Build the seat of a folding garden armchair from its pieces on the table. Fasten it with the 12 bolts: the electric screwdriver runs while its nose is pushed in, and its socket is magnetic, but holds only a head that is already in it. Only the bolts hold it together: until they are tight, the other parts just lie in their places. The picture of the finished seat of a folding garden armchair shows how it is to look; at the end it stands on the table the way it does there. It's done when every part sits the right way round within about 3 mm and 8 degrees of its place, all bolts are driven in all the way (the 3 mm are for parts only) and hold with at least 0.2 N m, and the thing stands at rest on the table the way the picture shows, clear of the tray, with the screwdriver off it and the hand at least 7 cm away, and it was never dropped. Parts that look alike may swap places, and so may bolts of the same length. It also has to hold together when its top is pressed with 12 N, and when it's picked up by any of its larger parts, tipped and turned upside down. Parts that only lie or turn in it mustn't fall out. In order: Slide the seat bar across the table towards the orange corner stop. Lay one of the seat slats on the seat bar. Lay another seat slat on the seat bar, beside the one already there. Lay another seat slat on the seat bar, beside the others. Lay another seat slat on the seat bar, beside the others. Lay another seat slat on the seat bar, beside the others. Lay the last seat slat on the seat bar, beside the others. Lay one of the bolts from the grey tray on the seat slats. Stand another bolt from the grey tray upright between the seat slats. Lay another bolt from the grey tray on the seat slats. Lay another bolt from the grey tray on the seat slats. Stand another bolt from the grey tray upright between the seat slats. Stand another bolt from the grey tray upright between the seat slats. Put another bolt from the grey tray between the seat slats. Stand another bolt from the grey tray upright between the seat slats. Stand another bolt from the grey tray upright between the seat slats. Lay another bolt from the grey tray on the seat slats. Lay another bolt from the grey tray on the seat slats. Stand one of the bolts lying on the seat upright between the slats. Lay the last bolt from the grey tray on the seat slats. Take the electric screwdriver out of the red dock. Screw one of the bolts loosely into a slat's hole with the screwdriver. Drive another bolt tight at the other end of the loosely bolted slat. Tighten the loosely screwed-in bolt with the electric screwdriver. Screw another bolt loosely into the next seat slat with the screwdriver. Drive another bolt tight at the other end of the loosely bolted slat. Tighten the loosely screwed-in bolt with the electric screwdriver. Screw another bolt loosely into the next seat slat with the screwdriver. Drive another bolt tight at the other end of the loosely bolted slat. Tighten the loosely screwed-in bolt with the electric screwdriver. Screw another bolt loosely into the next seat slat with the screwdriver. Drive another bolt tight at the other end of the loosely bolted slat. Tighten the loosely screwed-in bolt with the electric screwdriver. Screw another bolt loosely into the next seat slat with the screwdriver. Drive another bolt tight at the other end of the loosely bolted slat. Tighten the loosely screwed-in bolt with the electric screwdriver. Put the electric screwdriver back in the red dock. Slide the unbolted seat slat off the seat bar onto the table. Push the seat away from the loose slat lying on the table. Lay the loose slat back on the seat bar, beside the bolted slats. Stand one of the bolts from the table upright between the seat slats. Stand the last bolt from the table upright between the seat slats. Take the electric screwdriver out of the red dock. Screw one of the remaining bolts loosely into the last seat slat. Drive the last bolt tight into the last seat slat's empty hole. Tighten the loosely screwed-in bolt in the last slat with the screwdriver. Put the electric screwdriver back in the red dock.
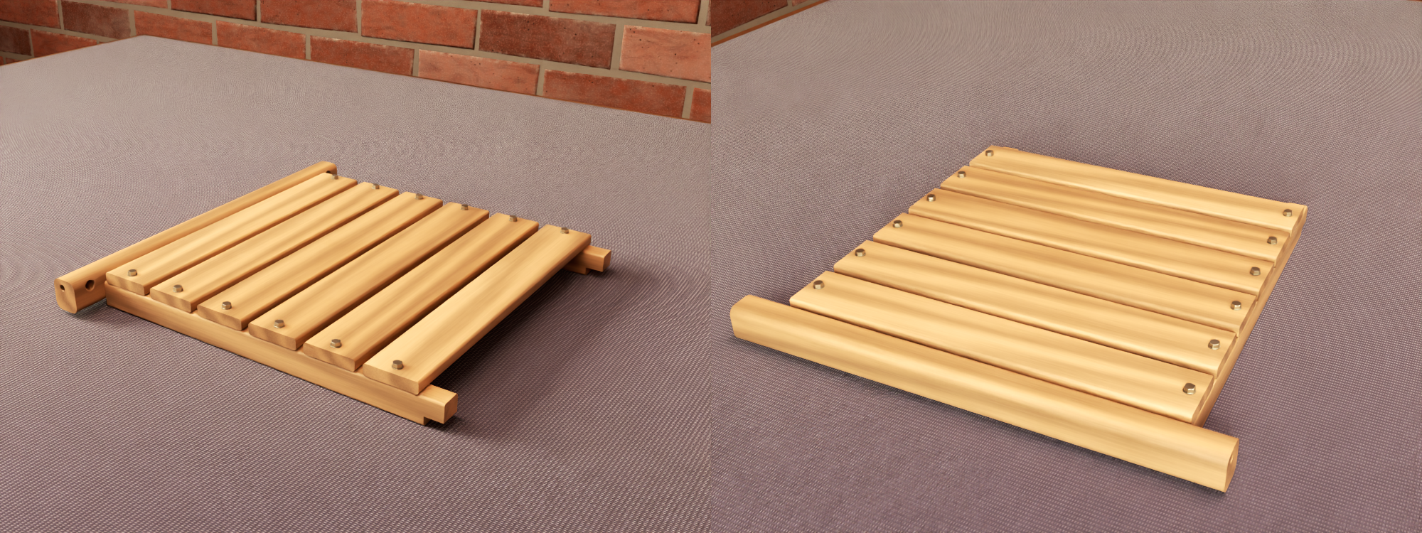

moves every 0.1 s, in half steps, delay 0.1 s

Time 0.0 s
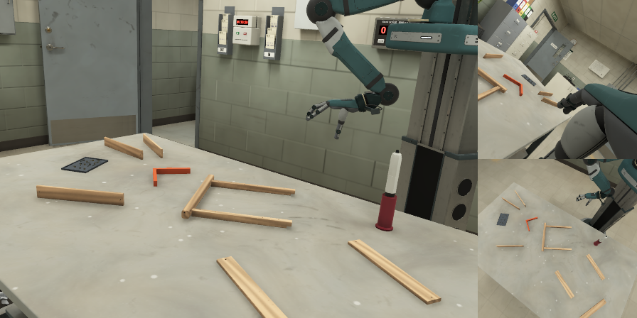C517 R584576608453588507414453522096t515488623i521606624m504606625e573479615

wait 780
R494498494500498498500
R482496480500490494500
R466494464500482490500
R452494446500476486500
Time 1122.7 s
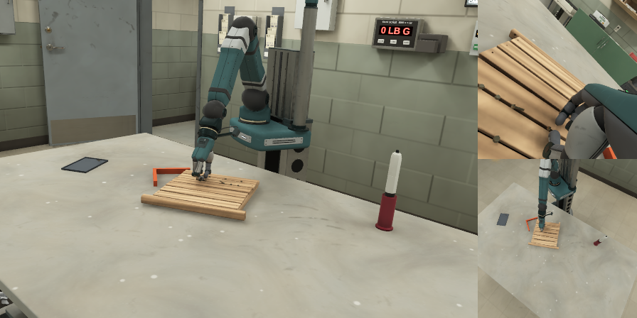C517 R484617570504600499460501409004t517533607i518560608m506544574e511499654

R542484486502482506500
R548498486502482506500
R542502488502484504500
R526502494
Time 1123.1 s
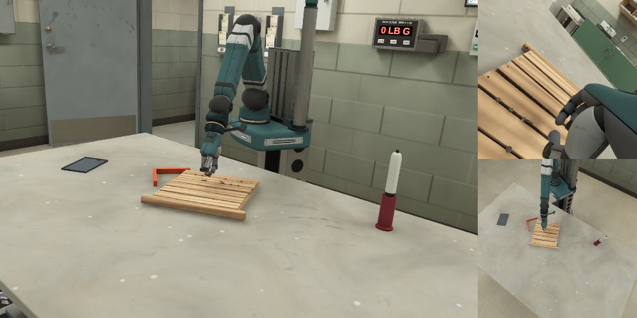C517 R492613568501600500470500405004t517533607i518560608m507544574e515497655

R512500496
hold
hold
hold
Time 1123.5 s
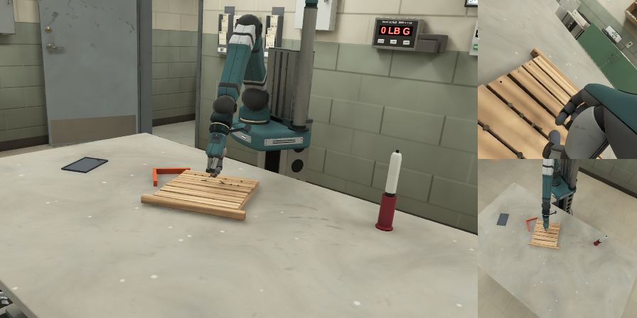C517 R494613567500600500472501404004t517533607i518560608m507544574e515497655

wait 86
R502502500t500501500i500499500
R508510498t501505498i501496498m500500499
R514516496500500498500t501509496i502491496m500500497
R516518496t502515492i503487492
R514516498498500498500t502515491i503486492m500500497
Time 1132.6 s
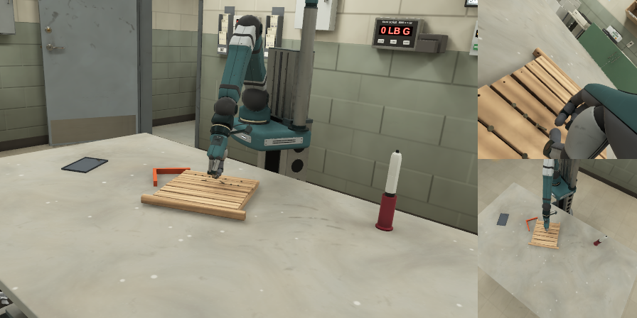C517 R496615567501600501472501404000t518537605i519557606m507544573e515498654

R508512500t499495502i498506504m500499500
R502510500t499494503i497505504m500500503
R500508500
R500506500i499502501
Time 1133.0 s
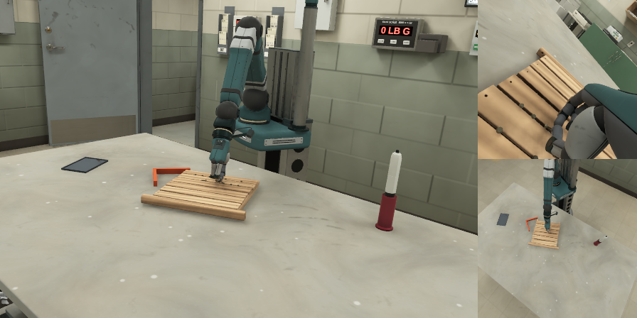C517 R497617567502600500472500404000t518539604i519556607m507543572e516499652

R500504500t500499501
hold
hold
hold
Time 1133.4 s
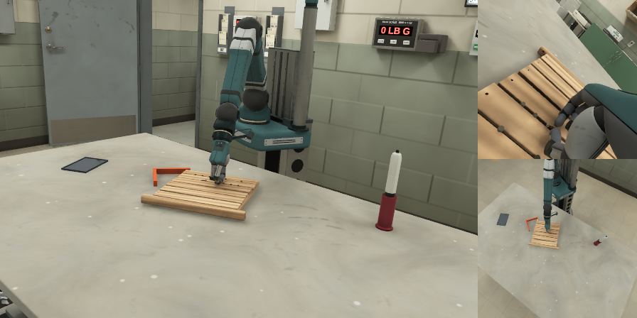C517 R497618567502600500472500404000t517536606i518558608m507544574e515499652

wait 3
Rt500505500i500495500
hold
Ri501495500
Rt500504500i500496500
Rt500500499i500499499
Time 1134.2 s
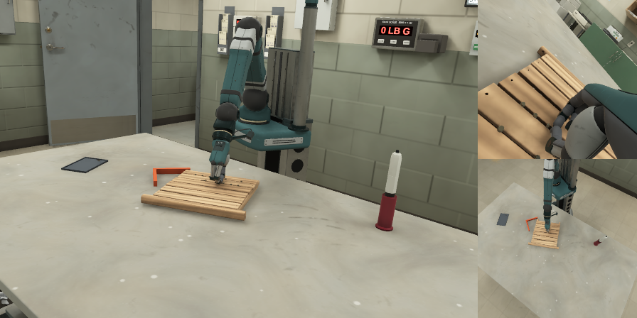C517 R497618567502600500472500404000t518540607i519553608m507544574e515499652

Rt501501498i501497498m500500498
Rm500500497
Rt501503498i501497498
Ri500497499m500500497
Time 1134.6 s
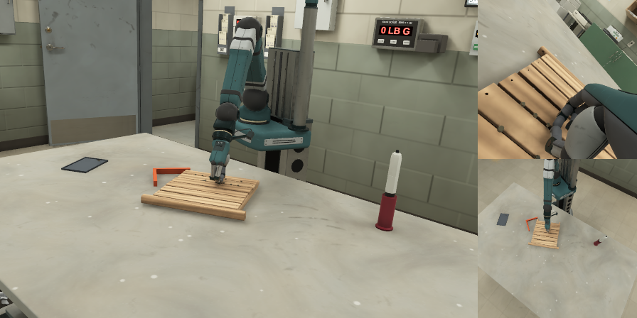C517 R497618567502600500472500404000t518540606i519552608m507544572e515499652

Rm500500497
Rm500500497
Rt500503499m500500497
hold
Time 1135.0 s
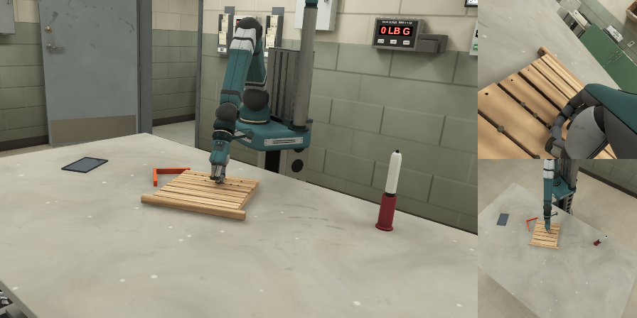C517 R497618567502600500472500404000t518540606i519552608m507544568e515499652

hold
hold
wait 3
Rt500502499i501498499m500500501
hold
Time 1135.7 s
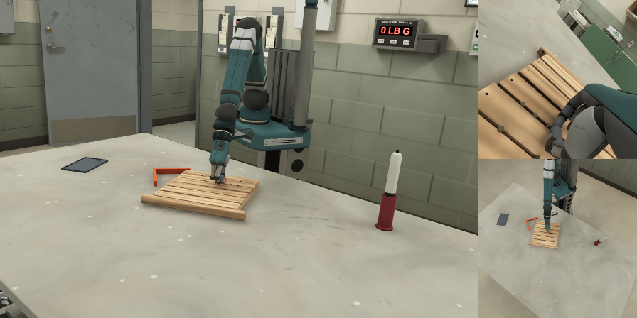C517 R497618567502600500472500404000t518540606i519552608m507544567e515499652

Rm500500502
hold
hold
Rm500500501
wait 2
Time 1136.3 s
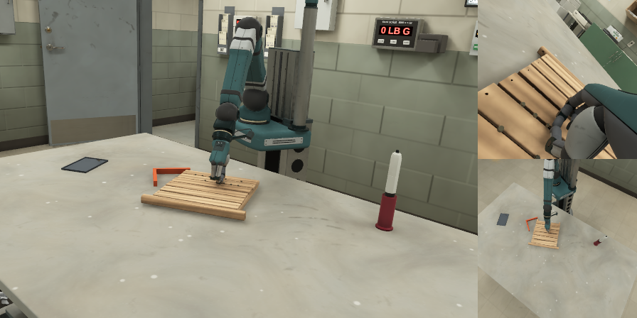C517 R497618567502600500472500404000t518540606i520552608m507544570e515499652

hold
hold
Rm500500501
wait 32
Rt500501500i500499499
Rt500501500i500499500
Rt500498500i500502500
Rt500496500i500504500
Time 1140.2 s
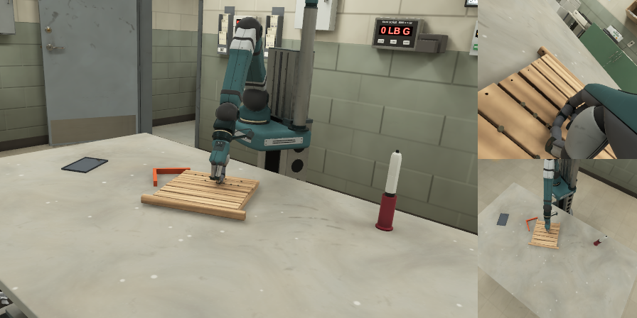C517 R497618567502600500472500404000t518540607i520552609m507544570e515499652

Rt500492500i499509500m500500501
Rt500495500i499507500m500500502
Rm500500503
hold
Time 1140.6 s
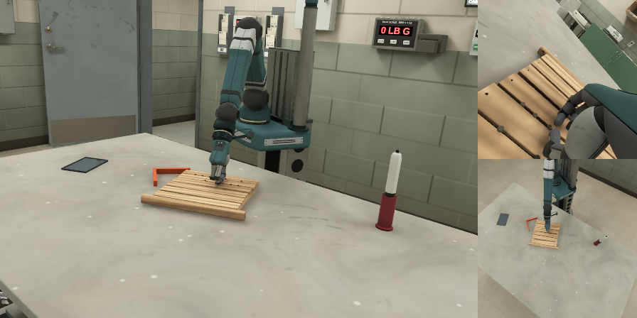C517 R497618567502600500472500404003t518534607i519560608m507544571e515499652

Rm499500502
hold
R498492502
R494472502m500500501
R478460506500504500500
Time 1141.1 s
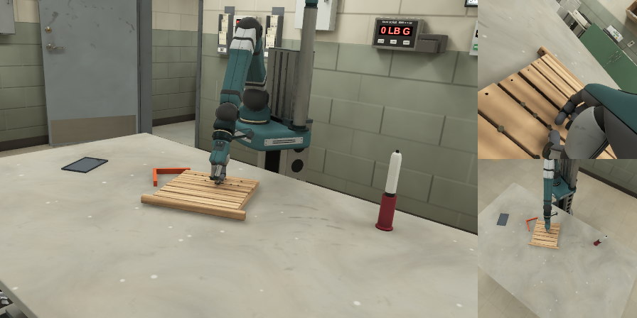C517 R497618567502600500472500404004t518533607i519561608m506544574e515499652

R446468514500510500500
R418482524500516502500
R402492528502518502500
R396494528502518502500
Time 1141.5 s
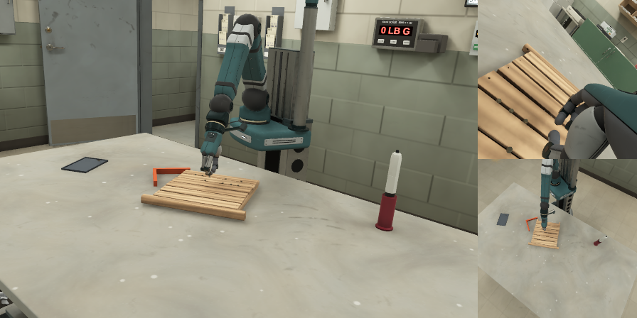C517 R488612569501600500466500406004t518533607i519561608m506544574e513496657

R396496528502518502500
R396496530500518502500
R396494532500518504500
R398496536502516504500
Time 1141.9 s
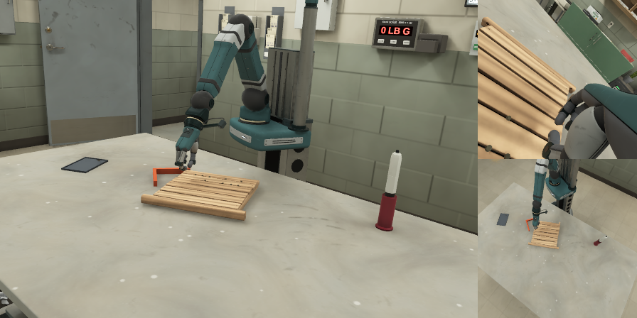C517 R467611575500600500454500411004t518533607i519561608m506544574e506497658

R400498538502516502500
R402500540500518502500
R402500544500518502500
R404500548502516502500
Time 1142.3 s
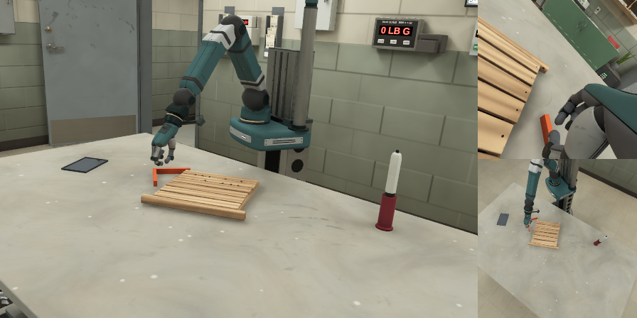C517 R445610583499600501442500418004t518533607i519561608m506544574e497499661

R406498554502516502500
R410498558500516502500
R414500562500516502500
R416504566502516502500
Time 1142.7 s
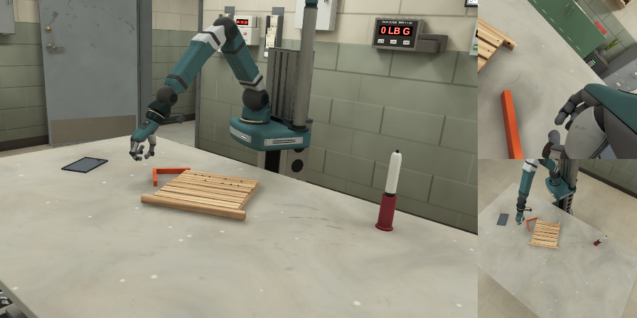C517 R429610592498600502434500425004t518533607i519561608m506544574e492500663

R418504568502516502500
R418504568502516502500
R420506568502516502500
R420506568502516502500
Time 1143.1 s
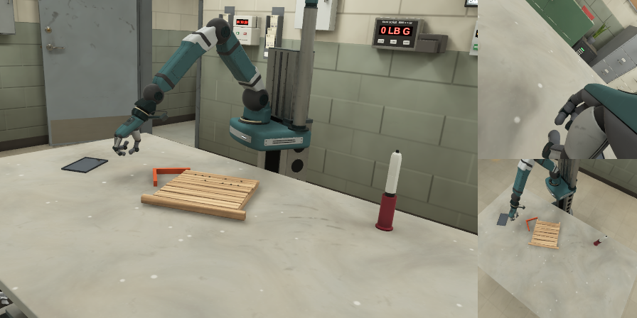C517 R412611605497600504426501433004t518533607i519561608m506544574e486502667

R418500568500516502500
R418500566500516502500
R420506564502514502500
R426518556502512502500
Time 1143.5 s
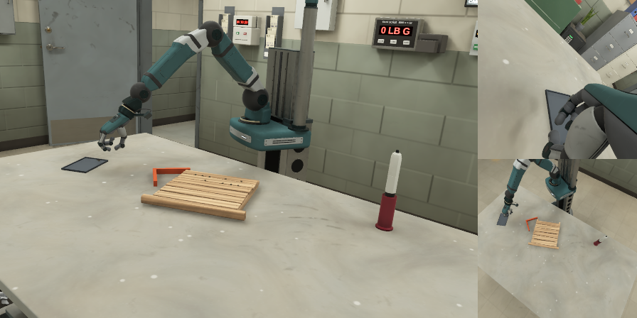C517 R396611618497600505418500442004t518533607i519561608m506544574e479505671

R436532546502510502500
R450542536500508500500
R464538528500506500500
R478526518500504502500
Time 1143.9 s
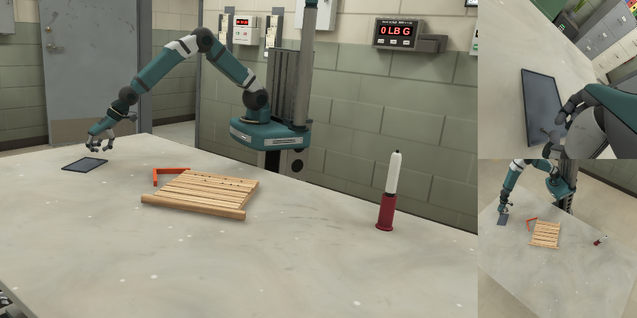C517 R382617627497600506414501449004t518533607i519561608m506544574e470512673

R488512510
hold
R500500500500500500500
hold
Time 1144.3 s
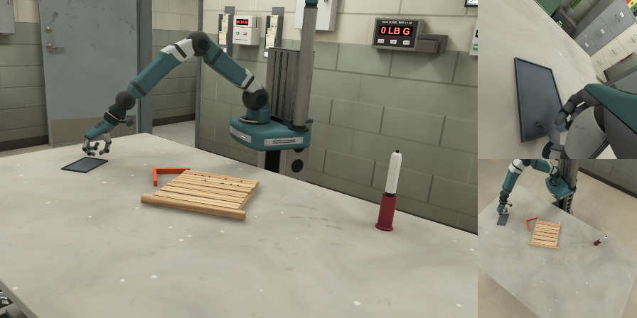C517 R379621629497600506413500450004t518533607i519561608m506544574e468514673

hold
Rt500503500i500497500
Rt500504498i500495498m500500499
R498500502t501511495i501489494m500500497
Rt502516490i503485490
Rt502513493i503488493m500500497
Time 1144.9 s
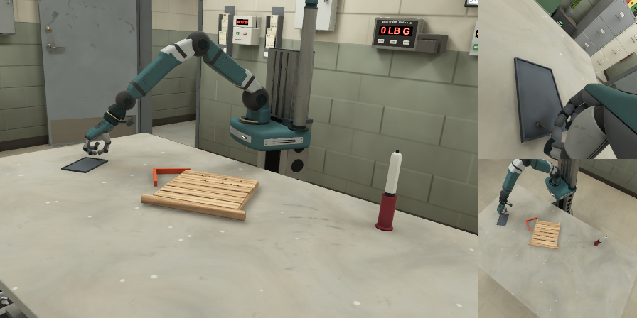C517 R379621630497600506413500450000t518541603i520552604m506544572e468514673

Rt499495503i499505504m500500503
Rm500500502
hold
Rm500500501
hold
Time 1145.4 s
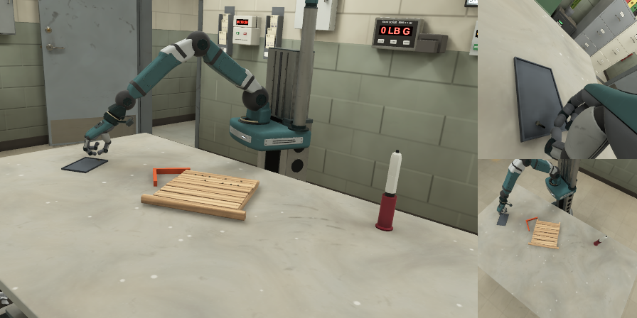C517 R379621630497600506413500450000t518537606i519557608m506544573e468514673

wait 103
R504502496
R510510482500498500500
R514516474500496500500
R510520480500496500500
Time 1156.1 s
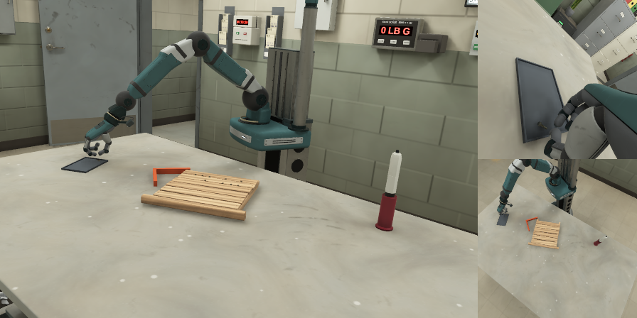C517 R380621628497600506414500450000t517536606i519557608m506543574e468515673

R504520492
R500514498
R500508500
R500504500
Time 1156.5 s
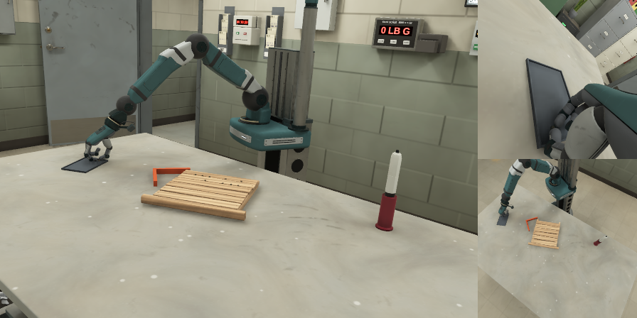C517 R381625626497600506414500448000t517536606i519557608m506543574e467517671

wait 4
Ri499501500
Rt500499501
R500506500
hold
hold
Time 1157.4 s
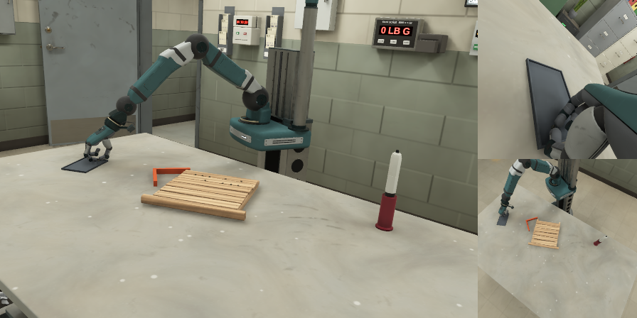C517 R381625626497600506414500448000t517536606i518558608m506544574e467517671

R500508502
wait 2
Rt500501501i500498500
Rt500504501i500495500
hold
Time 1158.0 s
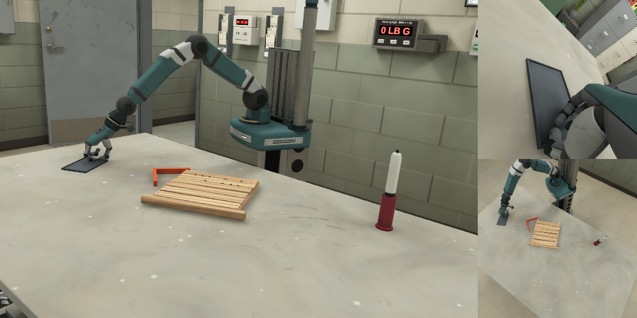C517 R381625626497600506414500448000t518538606i519556608m506543574e467517671

Rt500503500i501496500
Rt500503500i501497500
Rt500500499i500499500
R502510500t500502497i500497498m500500497
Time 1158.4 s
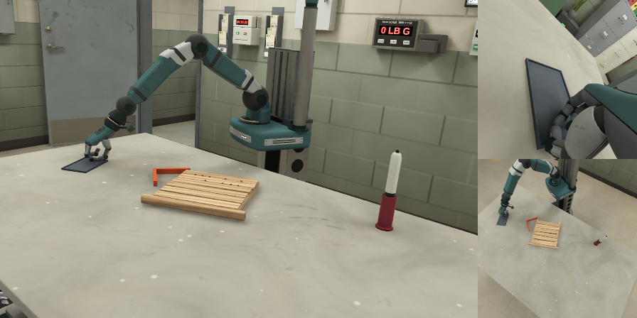C517 R381625626496600506414500448000t518540607i519554608m506543574e467517671

Rt500504497i500496498
R502508502m500500497
Rm500500497
Rm500500497
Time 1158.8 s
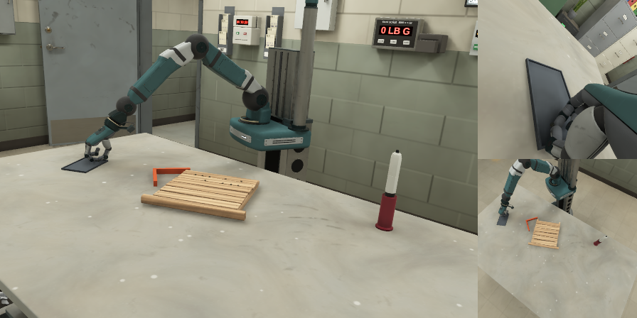C517 R381625625496600505414500448000t518540605i519553607m506544571e467517671

Rm500500497
Rm500500497
Rm500500497
Rm500500497
Rm500500497
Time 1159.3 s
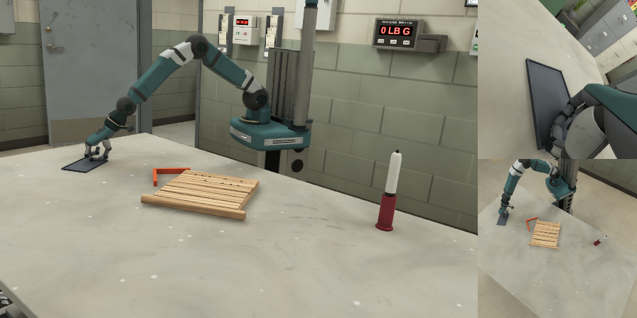C517 R381625625496600505414500448000t518540605i519553607m506544567e467517671

hold
R500504502m500501498
R500500502
R500494500m500501499
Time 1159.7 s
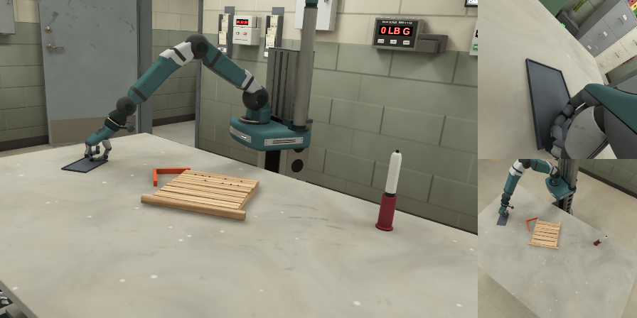C517 R381625625497600505414500448000t518540606i519553607m507544564e467517671

R500488500t501503499
R500482500i501497498
R500478502
R500484502
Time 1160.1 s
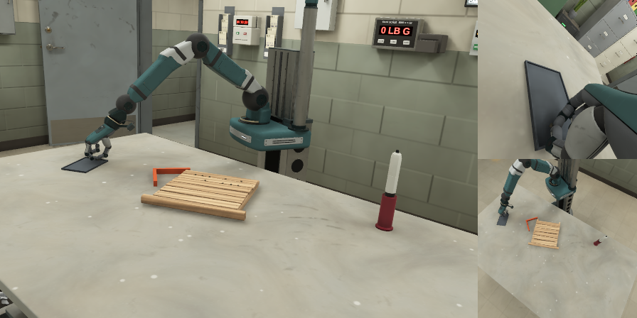C517 R381623625497600506414500448000t518540606i519553607m507545563e467516671

hold
R500500500
hold
Ri500496498
hold
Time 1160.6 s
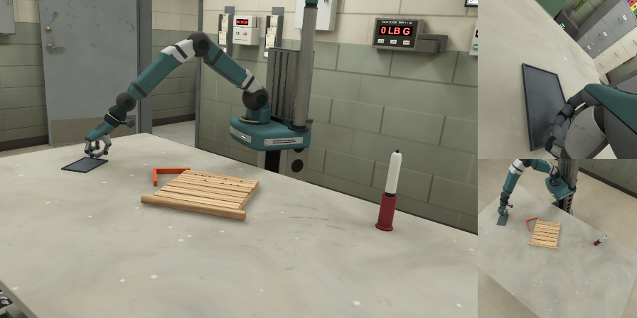C517 R381621626497600506414500448000t518541606i520553607m507545563e468515672

hold
R500496500i501497498
R502478498t500502499i501498498
R506460494t500501499m500500501
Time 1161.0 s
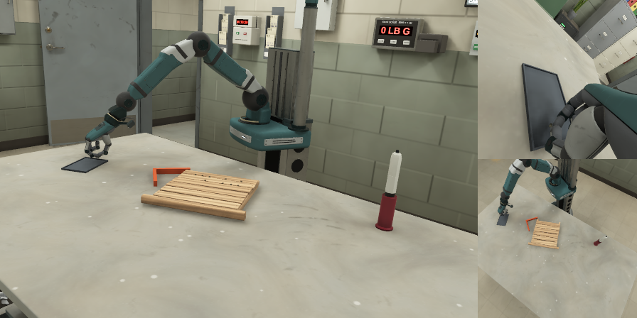C517 R381621626497600506414500448000t518540606i519553608m507545563e468515672

R528454476498496500500i500499499m500500502
R552462458498492498500t499500500m500499503
R570474444498490498500m500499503
R578484440498488498500m500499503
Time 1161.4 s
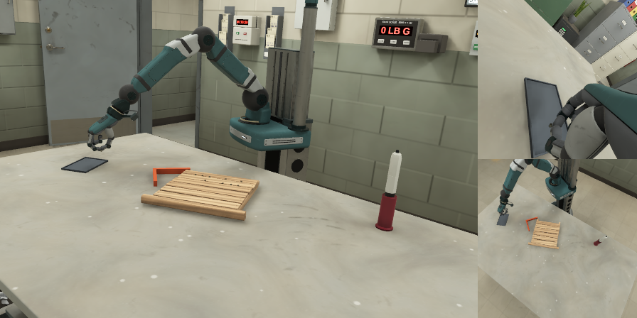C517 R386613621497600505416500446000t518540606i519553607m507545565e474509672

R578490438498488498500m500500503
R576494434498488498500
R576496434498486498500m500500502
R578496434498486498500
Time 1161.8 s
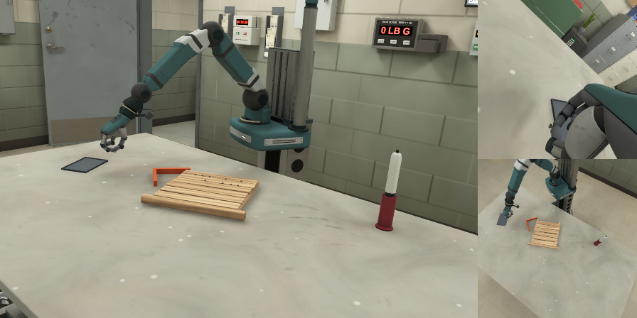C517 R404610607498600503422500438000t518540606i519553607m507544568e483504667

R580496436498488496500t501500500
R584498438498488496500
R586498440496486498500m500500501
R590498444496486498500t500501500
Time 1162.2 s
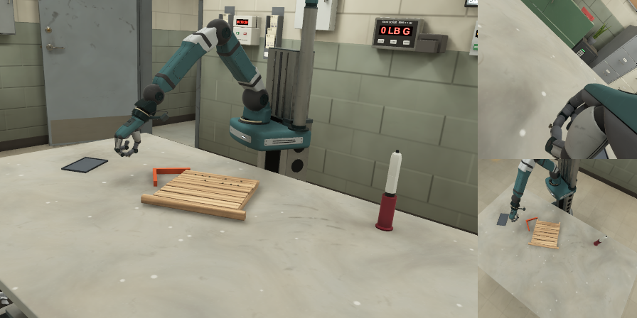C517 R418610596499600501427500431000t518540606i519553607m507544569e488502664

R592496446498486496500
R592496450498486496500
R594500456498486496500
R596502460498486496500
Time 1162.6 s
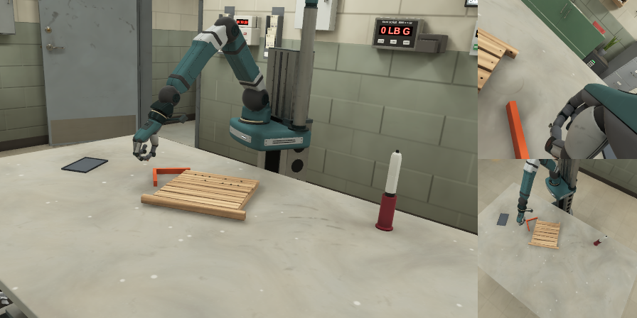C517 R436609585501600499435500424000t518540606i519553607m507543570e495500662

R596504464498486496500
R594504466498486498500
R596506472498486496500
R598506474498486496500
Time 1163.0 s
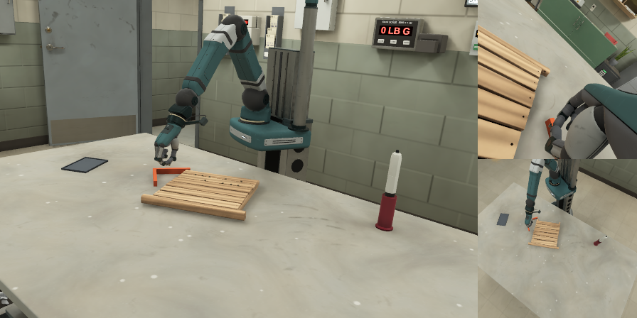C517 R457610578503600498444500417000t518540606i519553607m507543570e504497659

R600506474498486496500
R600504472498484496500
R602504474498484496500
R598508478498486496500
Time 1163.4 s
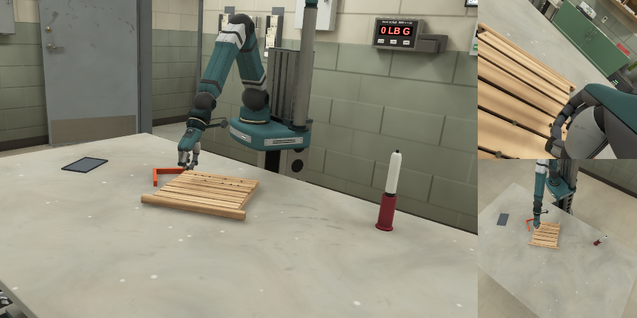C517 R477611573506600497453500412000t518540606i519553607m507543570e510496658

R576518482498488496500
R548526484
R524526490500496498500
R512518494
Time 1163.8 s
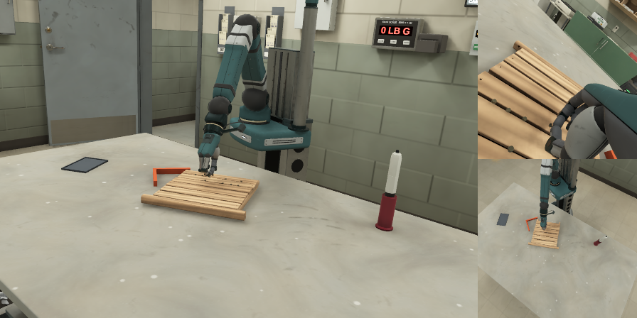C517 R490614569507600497459500409000t518540606i519553607m507543570e513497655

R504510496
R502508498
R500506500
R500506500i500499500
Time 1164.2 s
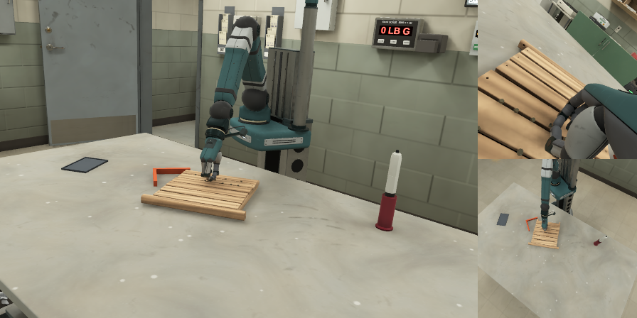C517 R491617568508600497460500409000t518540606i519553607m507543570e513499653

hold
hold
hold
hold
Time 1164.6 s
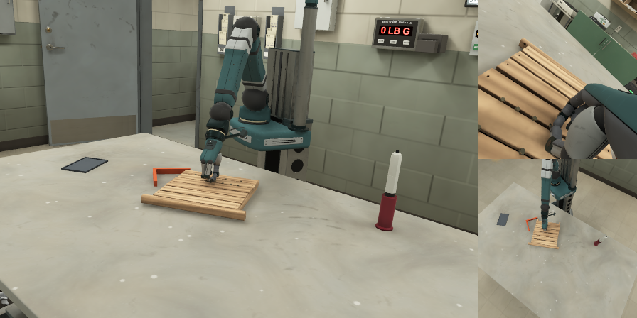C517 R491618568508600497459500409000t518540606i519553608m507543570e513499653

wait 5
Ri500499500
R502500502t500499500i500501500
Rt500496500i500504500
Rt500494501i499506500
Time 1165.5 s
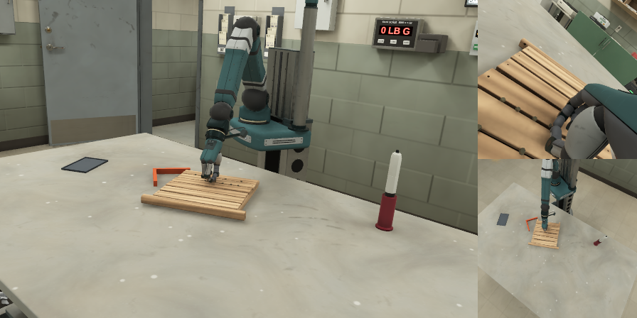C517 R491618569508600497460500409000t518540606i519553608m507543570e513499653

Rt500495500i499506500m500500502
Ri499504500m500500503
Rm500500503
Rt500499500i500501500m500500502
